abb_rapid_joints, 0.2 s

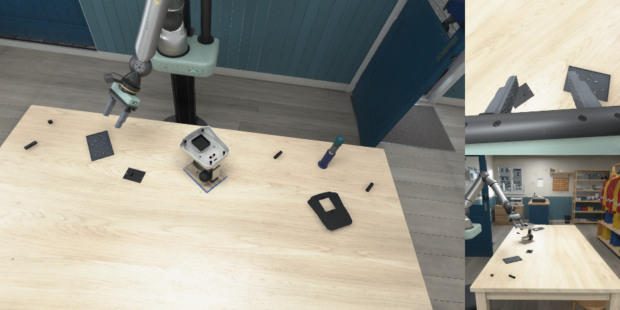R joints -29 30 -35 122 -96 12 -45, 583 -106 1023, 53 -45 -72, -65 -76 0, 68. Torso joints 588. Base. Camera 1217 319 1788, -57 3 -82, -8 99 9
MoveAbsJ [-28.7,29.9,-35.1,121.7,-95.7,11.8,-44.7], vmax, fine, tool0;
g_MoveTo 67.6;
Set_torso [587.7];
Set_base [0.0,0.0,0.0];

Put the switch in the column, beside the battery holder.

Set_base [-1.4,-60.6,0.0];
